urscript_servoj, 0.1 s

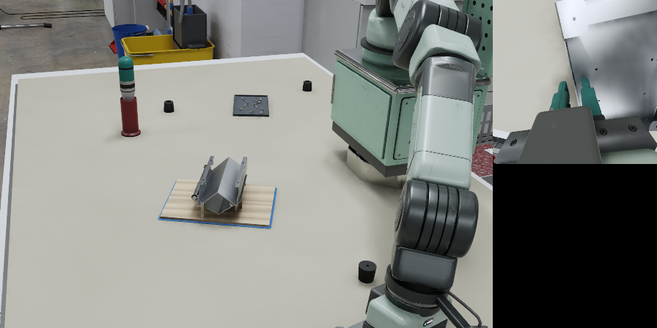R joints -66 86 -17 31 13 58 129, 345 577 42, 13 5 -99, -92 -35 -14, 22. Camera 674 1009 591, -28 -85 -45, -95 31 2
servoj([-1.1550, 1.4960, -0.2889, 0.5491, 0.2214, 1.0096, 2.2433])
rq_move(195)

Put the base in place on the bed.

servoj([-1.1505, 1.5203, -0.2893, 0.5176, 0.2211, 1.0141, 2.2472])
